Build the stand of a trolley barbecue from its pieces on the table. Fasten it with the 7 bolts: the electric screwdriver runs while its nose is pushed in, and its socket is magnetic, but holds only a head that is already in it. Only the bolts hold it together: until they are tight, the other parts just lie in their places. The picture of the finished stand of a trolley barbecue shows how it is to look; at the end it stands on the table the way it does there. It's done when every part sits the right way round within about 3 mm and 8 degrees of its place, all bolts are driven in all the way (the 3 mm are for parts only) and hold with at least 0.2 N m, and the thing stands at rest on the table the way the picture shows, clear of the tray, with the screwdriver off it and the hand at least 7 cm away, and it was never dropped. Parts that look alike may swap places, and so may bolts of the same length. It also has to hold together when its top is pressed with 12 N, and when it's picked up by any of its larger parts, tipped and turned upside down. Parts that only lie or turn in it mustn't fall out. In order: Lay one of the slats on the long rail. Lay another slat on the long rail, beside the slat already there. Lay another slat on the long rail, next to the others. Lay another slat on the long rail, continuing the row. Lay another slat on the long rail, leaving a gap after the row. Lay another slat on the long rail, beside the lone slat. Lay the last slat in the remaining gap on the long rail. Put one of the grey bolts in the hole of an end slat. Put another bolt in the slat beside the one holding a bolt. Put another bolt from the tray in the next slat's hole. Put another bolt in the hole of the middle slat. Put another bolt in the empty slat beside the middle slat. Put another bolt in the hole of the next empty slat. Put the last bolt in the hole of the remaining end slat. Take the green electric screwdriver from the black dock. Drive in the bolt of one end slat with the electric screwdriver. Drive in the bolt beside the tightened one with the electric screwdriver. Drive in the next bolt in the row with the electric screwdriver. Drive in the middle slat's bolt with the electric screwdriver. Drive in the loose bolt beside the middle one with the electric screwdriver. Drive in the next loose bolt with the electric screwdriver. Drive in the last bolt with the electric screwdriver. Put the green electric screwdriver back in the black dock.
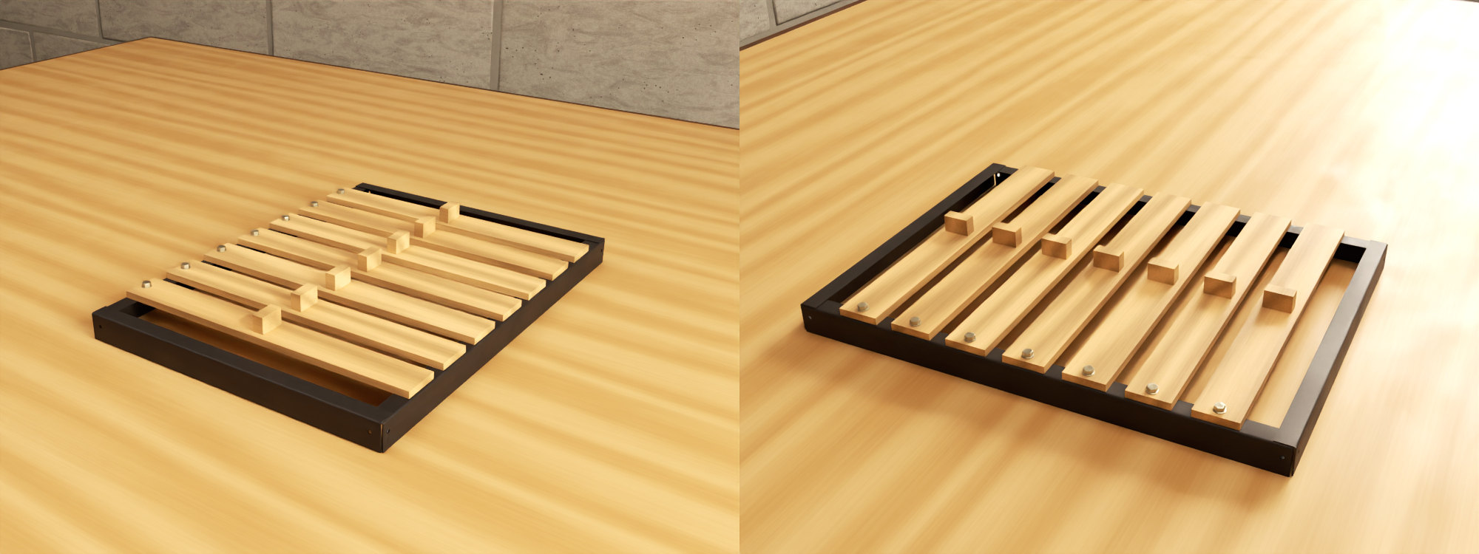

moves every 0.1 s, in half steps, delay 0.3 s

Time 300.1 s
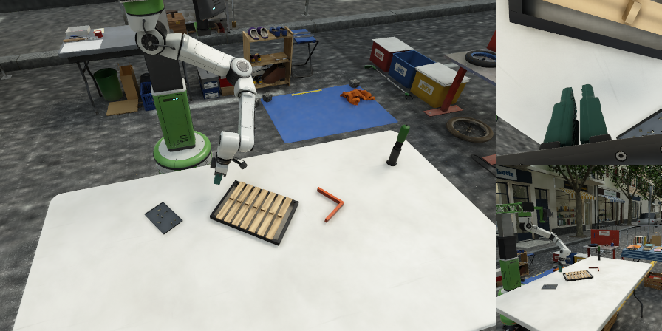C543 R454741482469595499503500400009e484649556

R400502451493470520500
R402500449493470520500
R403502445492470519500e461548488
R405508445490472518500
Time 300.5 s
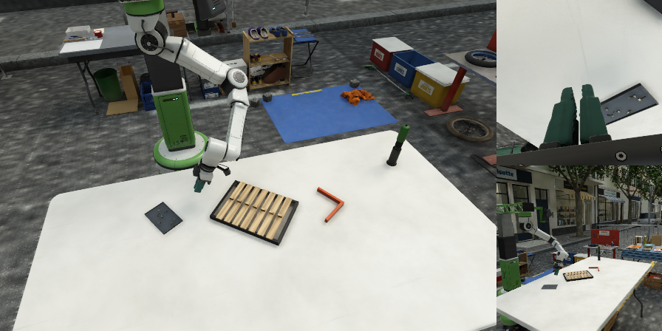C543 R433742471457590489525500403009e478659552

R410516449490472518500
R431526461491478514500
R455536476494486508500
R479534491
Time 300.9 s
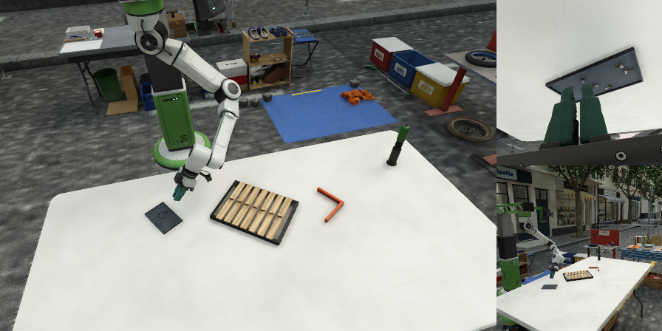C543 R413743460448582474545500411009e469669549

R491524498499498502500
R500512500
R502506501
hold
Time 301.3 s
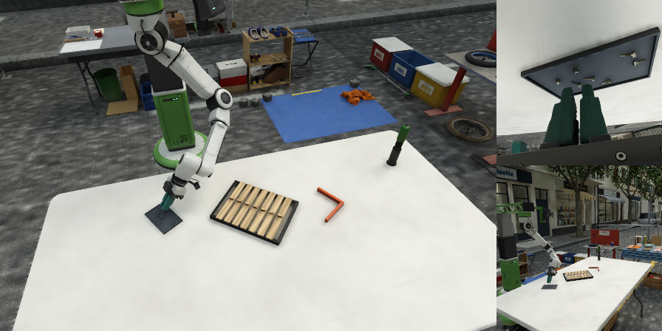C543 R402749454446577465555500417009e461678548

hold
hold
hold
hold
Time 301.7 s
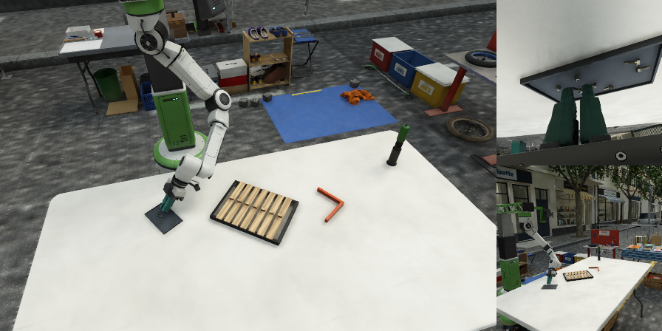C543 R402751454446576465555500417009e459679549

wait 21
R500500500500502500500
R497502497500508500500
R495506496500514500500
R497510497500512500500
R498508499
R500506500
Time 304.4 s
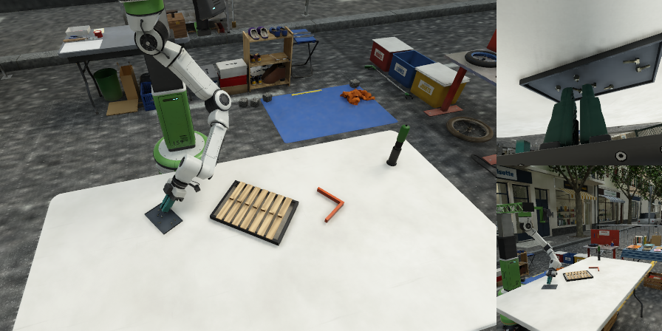C543 R401751454445576467552500415009e459679548

R500506500
R500506500
R498506499
R499504502
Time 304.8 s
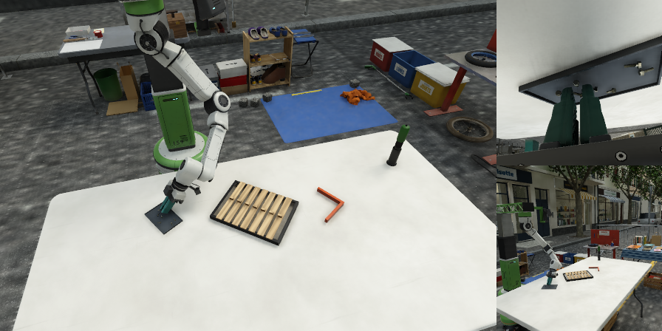C543 R401753454444576469549500413009e458679546

R499504502
hold
R500502500
hold
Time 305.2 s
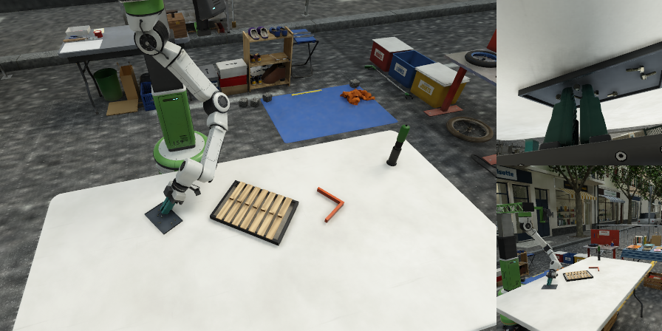C543 R401754454444576469549500413009e458680546

R500500500
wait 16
R500500500500500500490
hold
hold
hold
hold
hold
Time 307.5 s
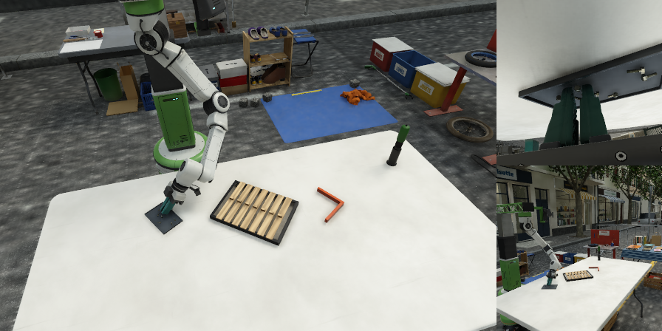C543 R401755454443576469549500413009e457680546

hold
hold
hold
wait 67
R500496500
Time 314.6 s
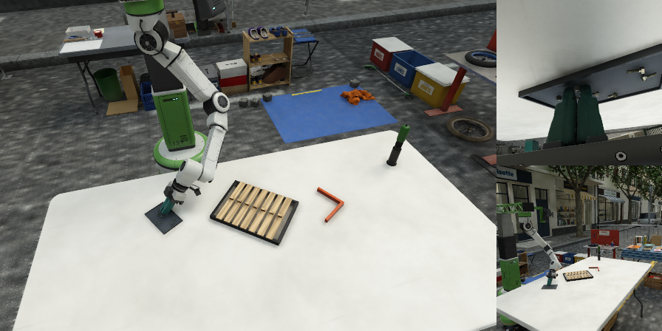C543 R401755454444576469549500413006e458680546

R500488500
R504476501501496498500
R516460506502484494500
R529452511506470489500
R544458519512452486500
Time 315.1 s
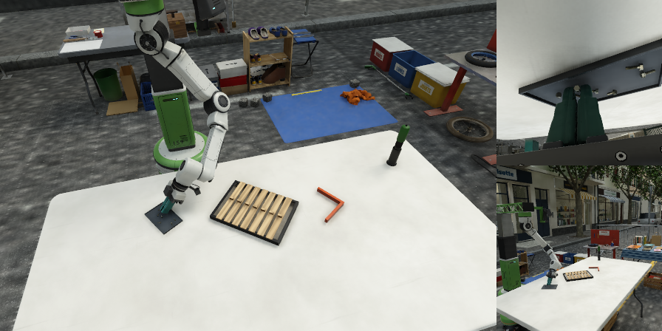C543 R401753454444577469549500413006e458680546

R555472525517440486500
R561482527520434485500e492508550
R562490528523432485500
R563498531523430488500
